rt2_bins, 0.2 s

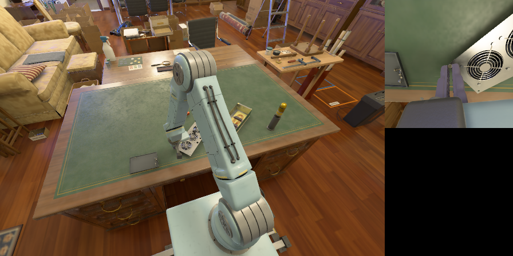R 497 108 801, 17 3 -99, 21 -98 1, 6. Base. Camera 13 161 1524, 62 -20 -76, -30 -95 0

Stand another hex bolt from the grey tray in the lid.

0 128 128 127 128 128 128 255 128 128 128
